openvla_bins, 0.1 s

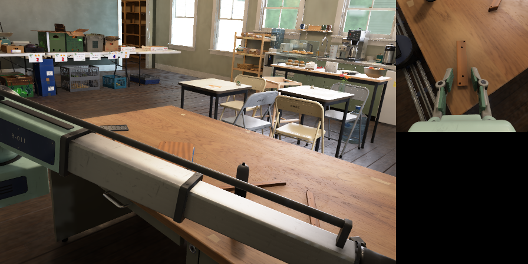R 301 360 724, -21 45 86, 97 -3 25, 39. Base. Camera 578, 6 -95 -31

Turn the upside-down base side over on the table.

128 130 128 128 127 128 103 128 128 128
